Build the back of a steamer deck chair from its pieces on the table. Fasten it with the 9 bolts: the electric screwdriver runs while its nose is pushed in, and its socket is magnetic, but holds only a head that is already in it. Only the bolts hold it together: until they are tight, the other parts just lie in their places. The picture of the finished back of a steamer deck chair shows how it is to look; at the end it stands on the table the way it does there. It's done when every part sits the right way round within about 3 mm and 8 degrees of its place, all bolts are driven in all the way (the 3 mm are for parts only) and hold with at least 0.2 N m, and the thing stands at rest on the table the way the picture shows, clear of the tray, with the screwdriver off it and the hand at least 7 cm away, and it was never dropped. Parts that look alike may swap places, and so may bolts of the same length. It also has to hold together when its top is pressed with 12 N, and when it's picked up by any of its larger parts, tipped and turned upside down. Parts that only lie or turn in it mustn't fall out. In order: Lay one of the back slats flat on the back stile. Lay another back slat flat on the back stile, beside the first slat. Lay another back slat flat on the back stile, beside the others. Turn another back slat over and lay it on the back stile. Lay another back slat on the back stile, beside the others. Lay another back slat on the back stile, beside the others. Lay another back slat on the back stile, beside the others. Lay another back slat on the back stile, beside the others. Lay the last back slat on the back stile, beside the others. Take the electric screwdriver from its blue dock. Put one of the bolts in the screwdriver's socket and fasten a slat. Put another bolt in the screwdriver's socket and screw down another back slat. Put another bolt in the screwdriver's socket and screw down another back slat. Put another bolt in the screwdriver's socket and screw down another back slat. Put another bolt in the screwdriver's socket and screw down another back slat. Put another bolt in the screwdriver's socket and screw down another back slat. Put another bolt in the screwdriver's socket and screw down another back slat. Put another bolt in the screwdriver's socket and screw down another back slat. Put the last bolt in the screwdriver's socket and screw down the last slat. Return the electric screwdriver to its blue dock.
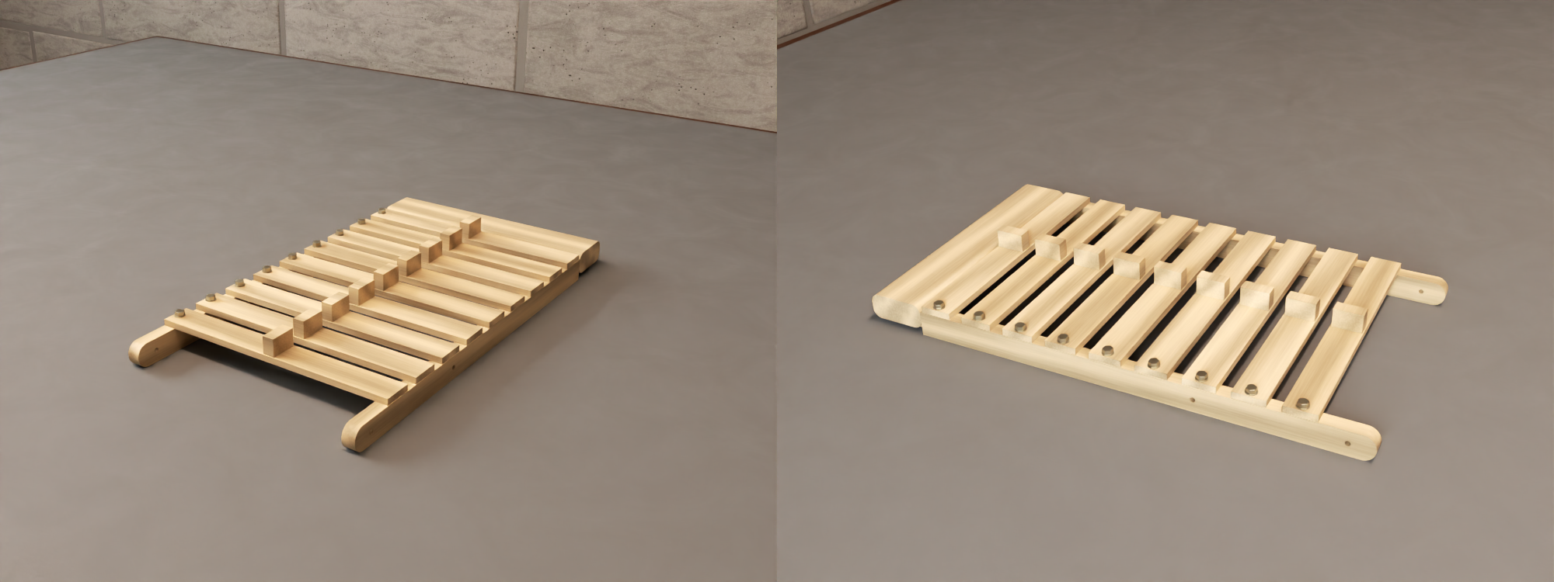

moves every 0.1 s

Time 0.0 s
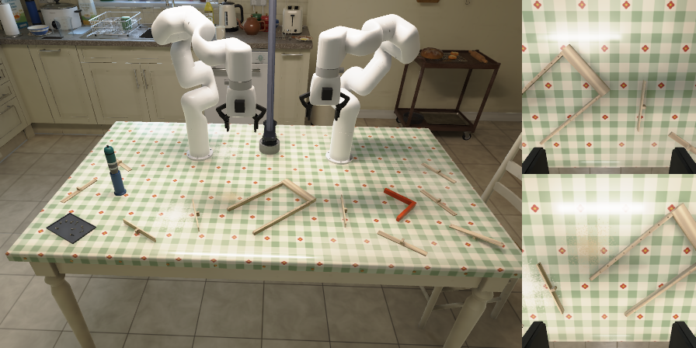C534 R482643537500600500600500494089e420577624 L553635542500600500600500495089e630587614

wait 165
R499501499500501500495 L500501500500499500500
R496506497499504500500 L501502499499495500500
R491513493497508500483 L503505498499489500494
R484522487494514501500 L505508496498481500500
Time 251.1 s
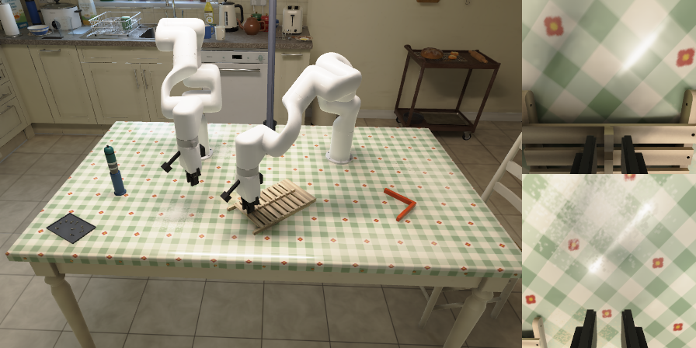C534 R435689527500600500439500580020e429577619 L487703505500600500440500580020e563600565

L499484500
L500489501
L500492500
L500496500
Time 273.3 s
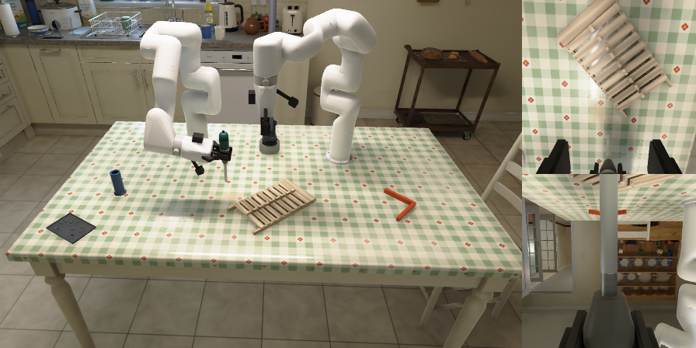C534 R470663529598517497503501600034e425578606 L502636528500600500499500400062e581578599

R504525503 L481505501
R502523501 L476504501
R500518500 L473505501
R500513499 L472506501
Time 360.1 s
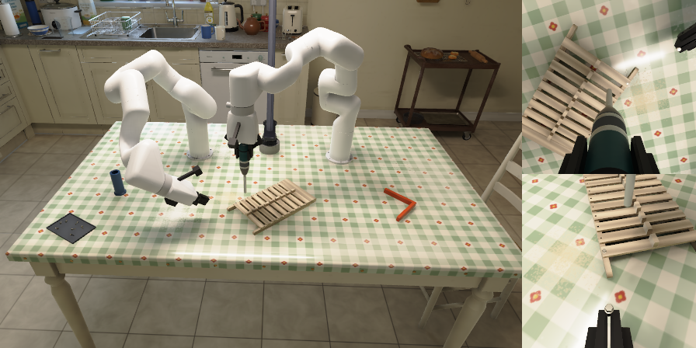C534 R450697507570563533542500409002e394601576 L484656516500600500405501532034e568587583

R548502510504500490500
R543503510504500491500
R536505510503500493500
R530509510
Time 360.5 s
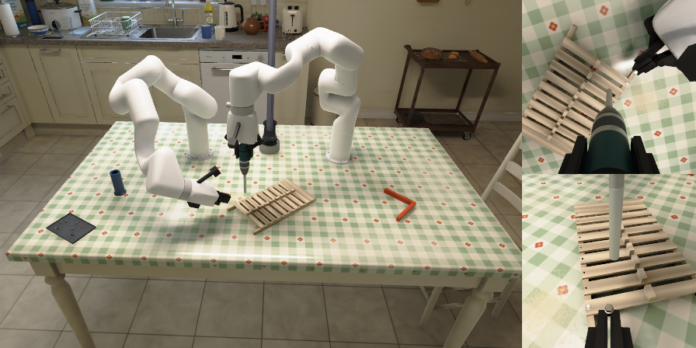C534 R469698510577552537543500410002e394606572 L484656516500600500405501532034e568587583

R524511510500500498500
R519510509
R513509507500501500500
R510505504
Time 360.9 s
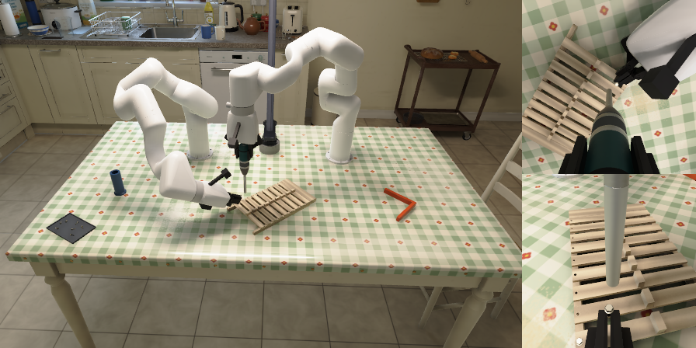C534 R477702514578550537543500409002e395607569 L484656516500600500405501532034e568587583

R505504503
R501501501
R500500500
hold
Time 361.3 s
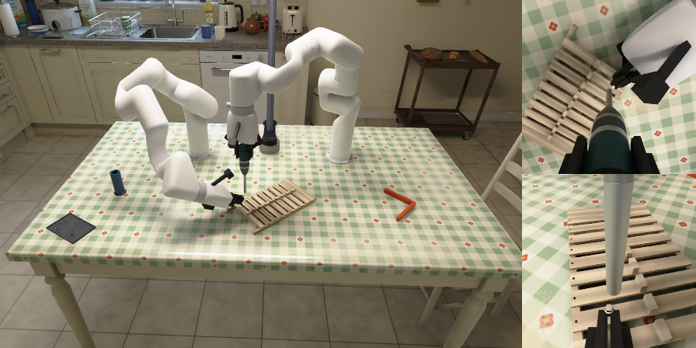C534 R479703515578550536542500409002e395607569 L484656516500600500405501532034e568587583

hold
hold
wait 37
L497501500
L495503499
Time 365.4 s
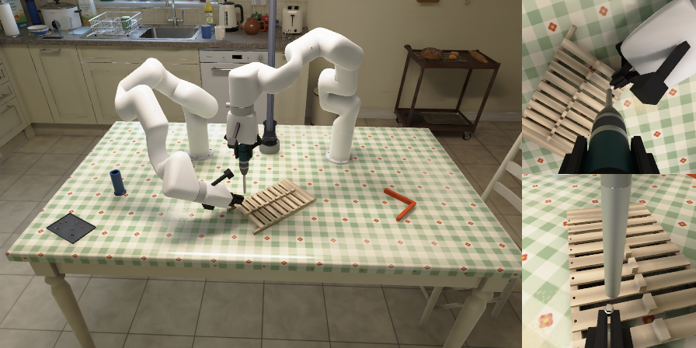C534 R479703515578550536542500409002e395607569 L484656516500600500405501532034e568587583

L495505500
L497504500
L499503500
L500503500
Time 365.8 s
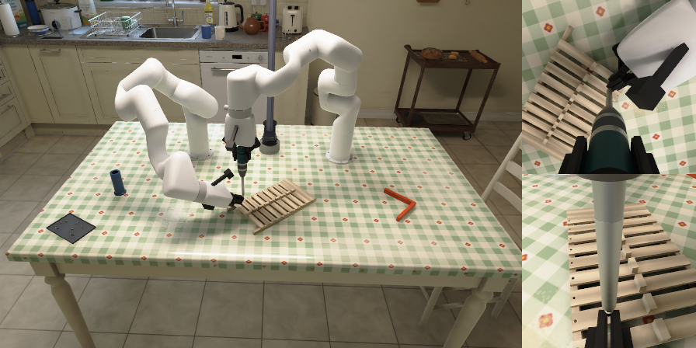C534 R479703515578550536542500409002e395607569 L482658516500600500405501532034e567588582

L500504500
L500503500
R500499500
hold
hold
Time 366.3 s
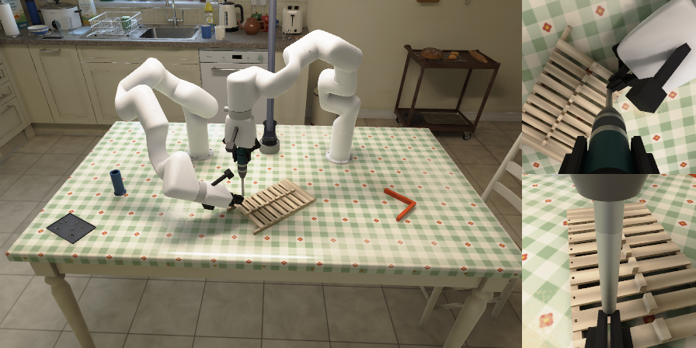C534 R479703515578551536542500409002e395607569 L482659516500600500405500532034e567588582

R500499500
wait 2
L500500500
L500500500500491500500
L500500500500473500500
L501499500500459500500
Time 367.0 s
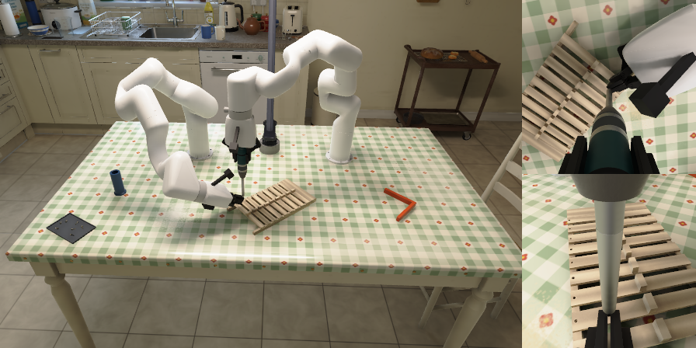C534 R479703515578551536542500409002e395607569 L483659516500600500401500514034e566588582

L500499500500454500500
L500499500500454500500
L500499501500454500500
L500498501500454500500
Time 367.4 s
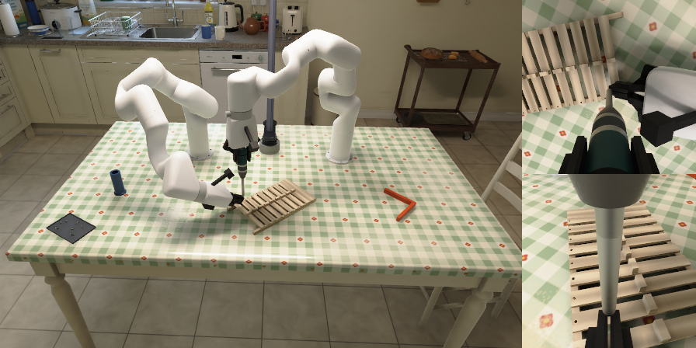C534 R479703515578550536542500409002e395607569 L483659516500600500415500448034e565587583

L500499500500469500500
L500499500500497500500
L500499500500513500500
hold
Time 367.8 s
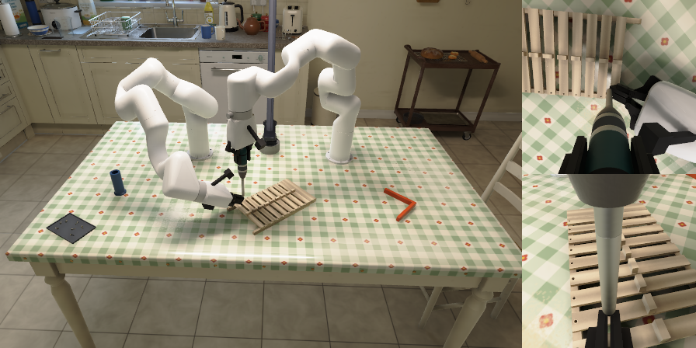C534 R479703515578550536542500409002e395607569 L483659516500600500424500435034e565587584

L500500500500503500500
hold
hold
hold
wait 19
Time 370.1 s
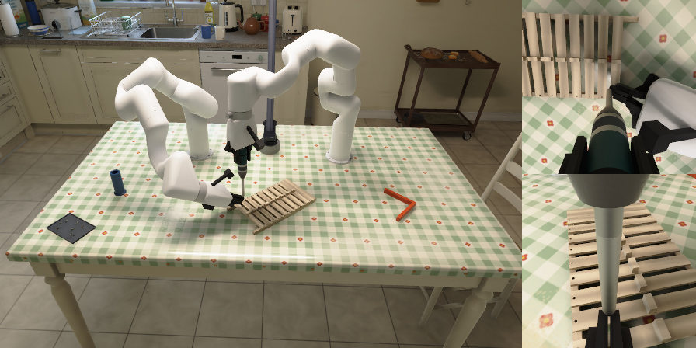C534 R479703515578551536542500409001e395607569 L483659516500600500423500437034e565587584

R500500500500500500514
R500500500500500500505
hold
hold
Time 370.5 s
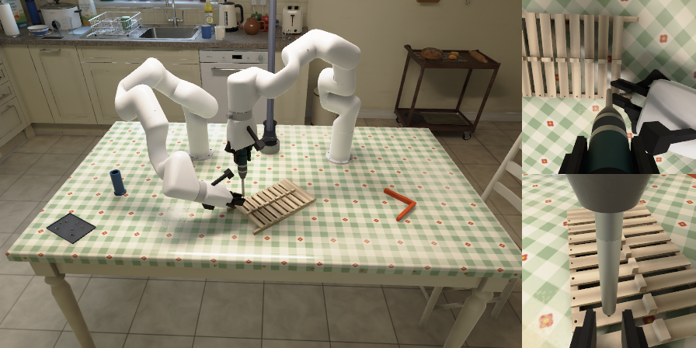C534 R479703515578551536542500409017e395607569 L483660516501600500423500437034e565587584

hold
hold
hold
R500503500 L500497500
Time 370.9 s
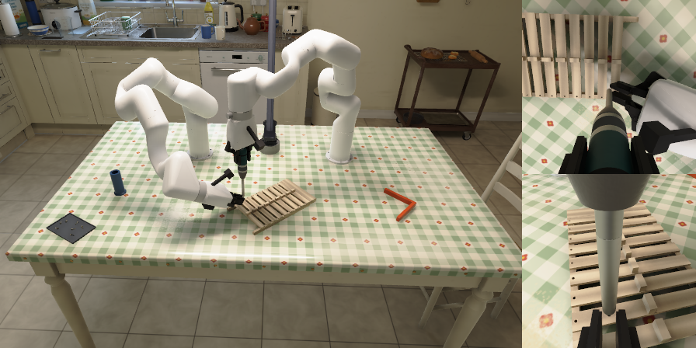C534 R479703515578551536542500409011e395607569 L483660516501600500423500437034e565587584

R500506500 L500496500
R501508499 L500496501
R501509498 L502497504
R501508500 L502498509
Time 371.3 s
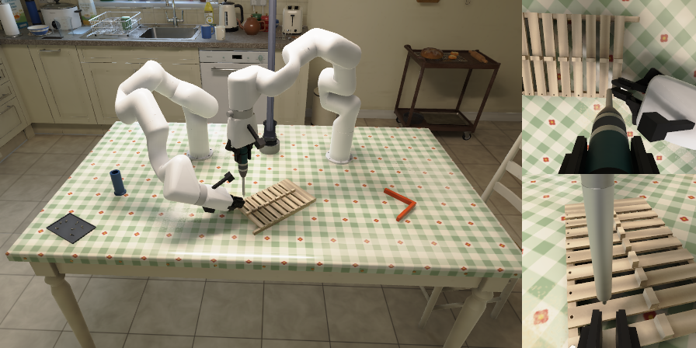C534 R479707514578550536542500409011e395609568 L483658517500600500423500437034e566587584

R500505500 L500499513
R500503500 L497503515
R500503500 L496507514
R500503500 L495510511
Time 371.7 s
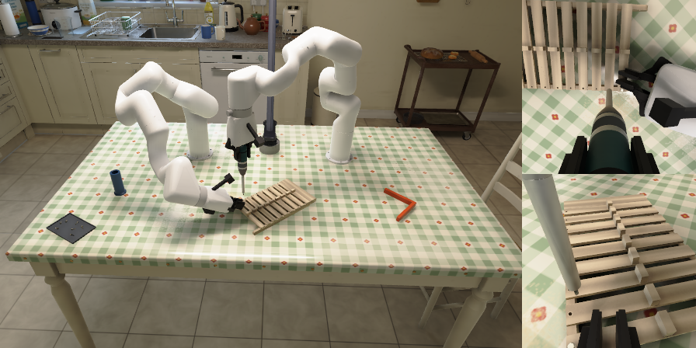C534 R479708514578550536542500409011e395610567 L482661523501600500423500437034e567585587

L494510509
R500503501 L496511506
L499511502
L500507499
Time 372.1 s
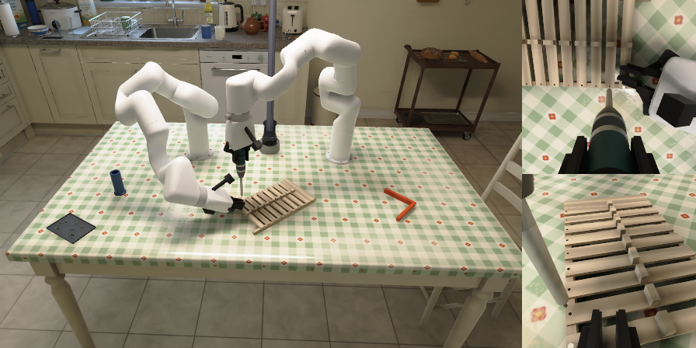C534 R479708514578550536542500409011e395611567 L481665525500600499422500437034e566586587

L500504499
hold
hold
hold
hold
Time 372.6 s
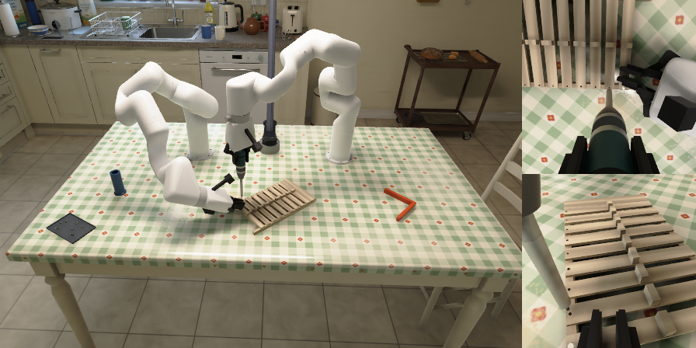C534 R479708514578550536542500409011e395611567 L481667525500600500423500437034e566586587

Re489510500 L500499500
hold
hold
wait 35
L500500500
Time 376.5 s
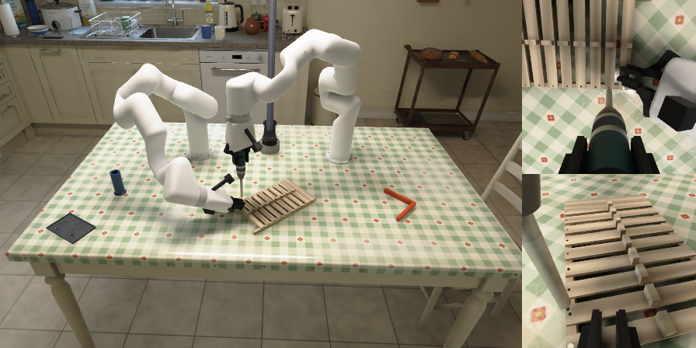C534 R479708514578550537542500409011e392613567 L481667525500600500423500437034e566586587

L500501500
L500503500
L500503500
L500503500
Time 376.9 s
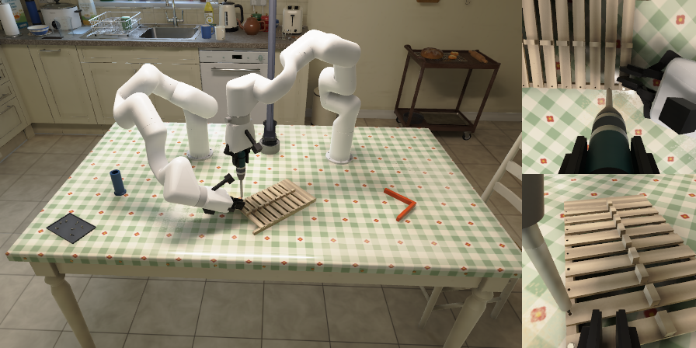C534 R479708514578550536542500409011e392613567 L481668525501600500423500437034e566586587

L500502500
hold
L500501500
L500501500
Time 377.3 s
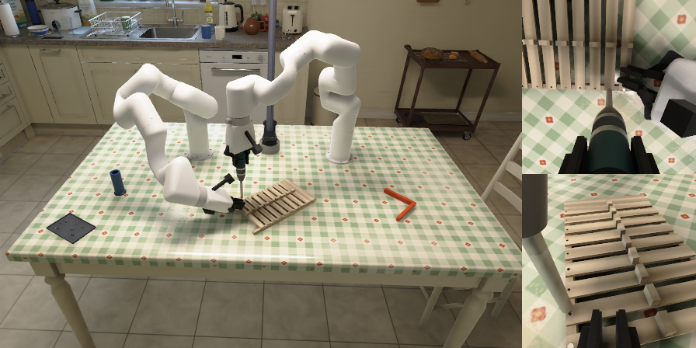C534 R479708514578550536542500409011e392613567 L481669525500600499423500437034e566586587

L500502500
L500501500
hold
hold
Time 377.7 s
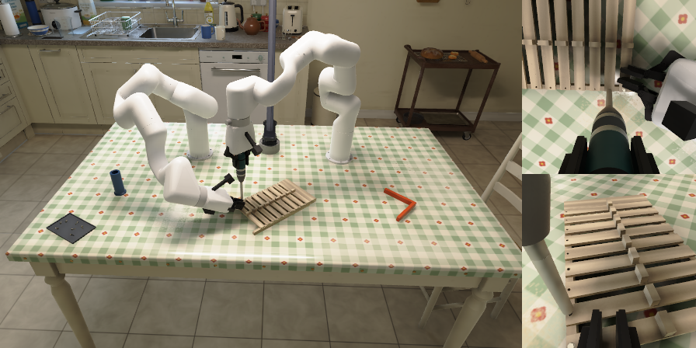C534 R479708514578550536542500409011e392613567 L481670525500600500423500437034e566586586

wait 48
L500500500
L500501501
L501502501
hold
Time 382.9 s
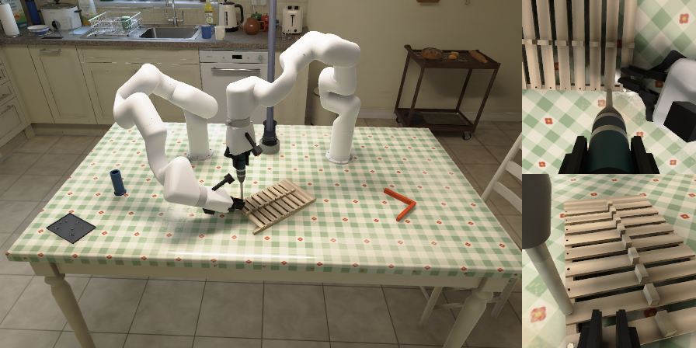C534 R479708514578550536542500409011e392613567 L481670525501600500423500437034e566586587

L500501500
hold
L500502500
L500503500
hold
L500502500
hold
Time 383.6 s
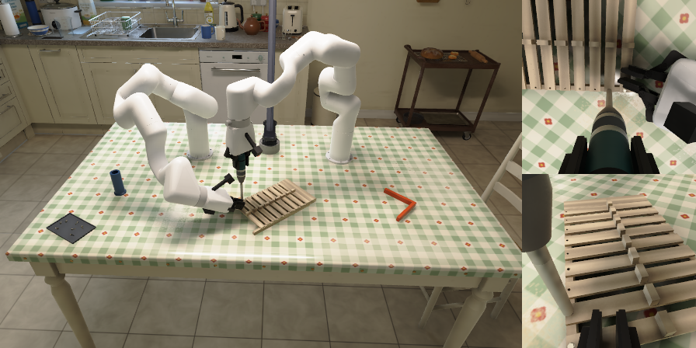C534 R479708514578550536542500409011e392613567 L481671525501600500423500437034e566586586

L499502499
hold
L499501499
L499501499
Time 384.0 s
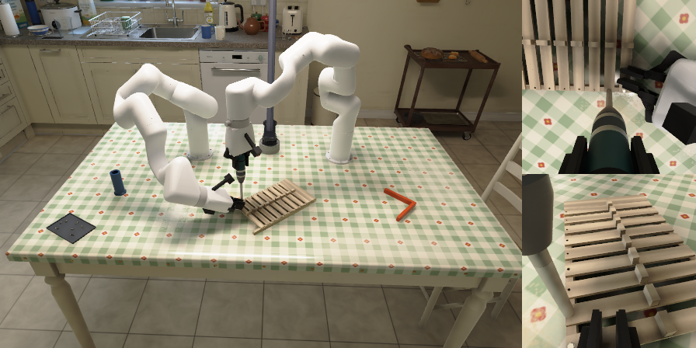C534 R479708514578550536542500409011e392613567 L481671525501600500423501437034e565586586

L499501499
hold
L500501500
L501500501
hold
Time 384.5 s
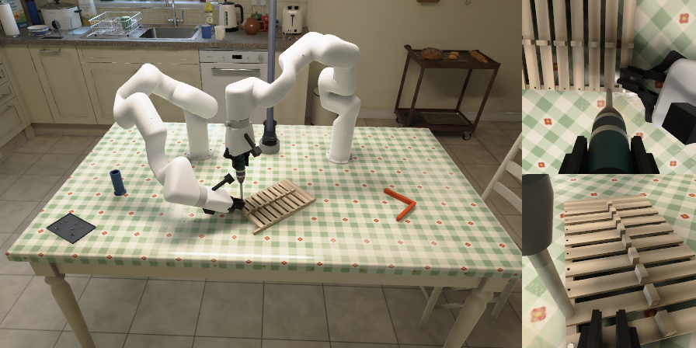C534 R479708514578550536542500409011e392613567 L481671525501600500423500437034e565586586

L501500501
hold
hold
hold
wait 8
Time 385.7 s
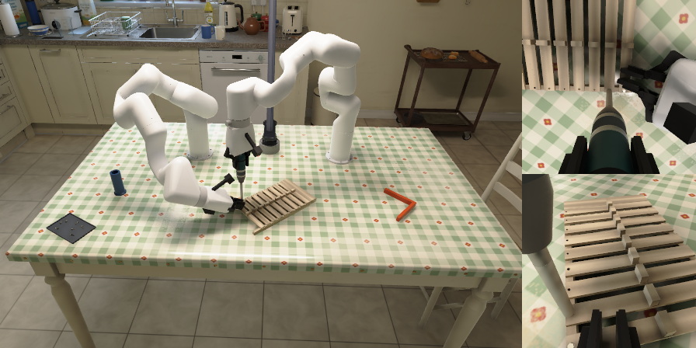C534 R479708514578550536542500409011e392613567 L481671525500600499423500437034e566586586

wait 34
L500502500
L500503500
L500504500
hold
L500504500
L500505500
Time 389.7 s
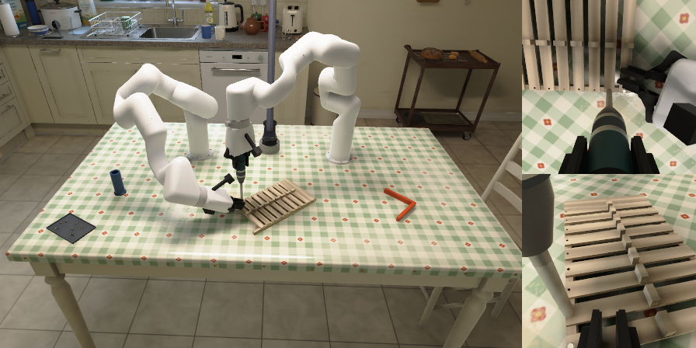C534 R479708514578550536542500409011e392613567 L481671525501600500423500437034e565586586

hold
hold
hold
hold
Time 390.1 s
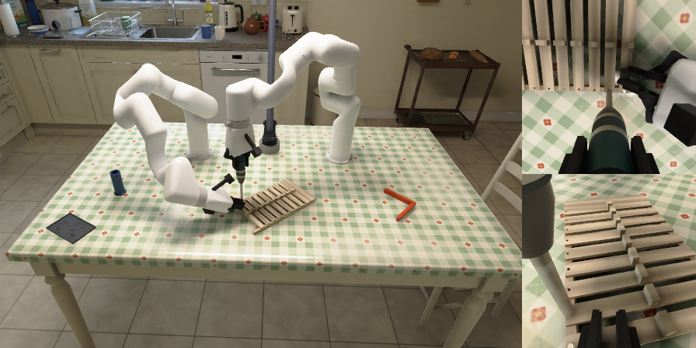C534 R479708514578550536542500409011e392613567 L481671525501600500423500437034e565586586

L501505501
hold
hold
L500504500
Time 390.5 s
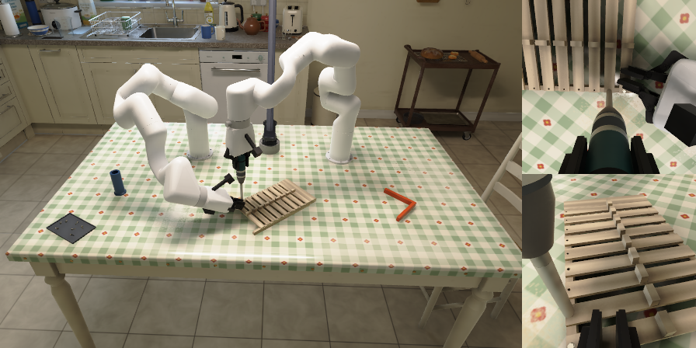C534 R479708514578550536542500409011e392613567 L481671525501600499423500437034e566586586

L500505500
hold
hold
hold
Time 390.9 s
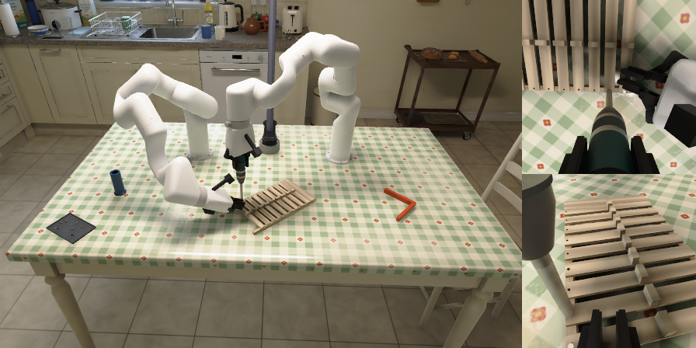C534 R479708514578550536542500409011e392613567 L481672525501600500423500437034e565586586

hold
L501505500
hold
hold
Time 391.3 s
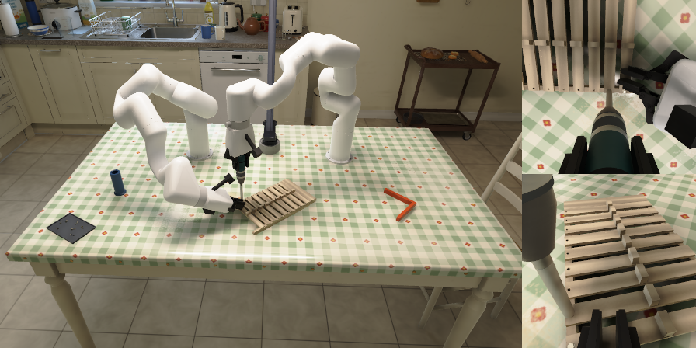C534 R479708514578550536542500409011e392613567 L481672525501600500423500437034e565586586

hold
hold
L500505501
hold
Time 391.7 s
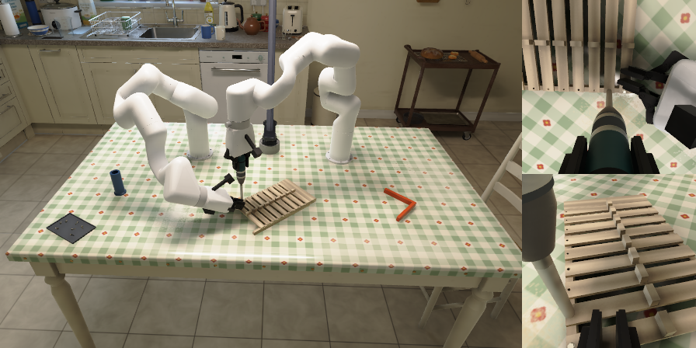C534 R479708514578550536542500409011e392613567 L481672525501600499423500437034e565586586

hold
hold
hold
L501505500
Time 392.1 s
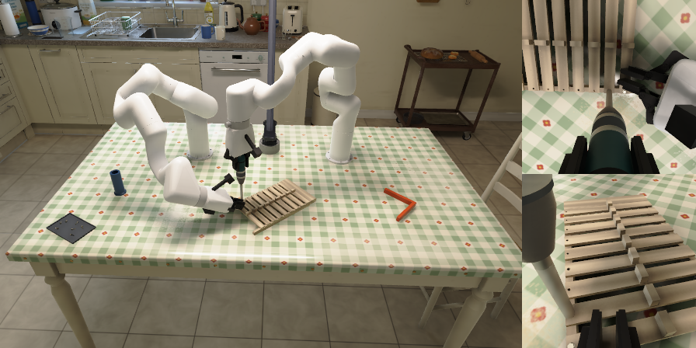C534 R479708514578550536542500409011e392613567 L481672525501600499423500437034e565586586

hold
hold
hold
hold
